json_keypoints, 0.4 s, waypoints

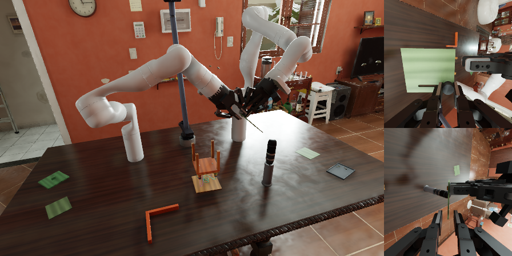R 475 102 370, 0 71 -71, 1 71 71, 22. L 429 162 353, 0 -71 -70, 0 -70 71, 20. Camera 1140 -254 665, -87 22 -43, 27 96 -5
{"right": {"points": [475.3, 16.9, 454.5, 475.4, 87.2, 355.0, 475.6, 116.7, 384.7]}, "left": {"points": [429.1, 247.0, 436.9, 428.9, 147.5, 366.9, 428.8, 175.8, 338.3]}}

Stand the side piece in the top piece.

{"right": {"points": [473.3, 42.8, 424.8, 474.1, 115.6, 327.3, 475.2, 144.0, 357.2]}, "left": {"points": [429.1, 246.9, 437.0, 428.9, 154.4, 359.9, 428.8, 168.8, 345.4]}}
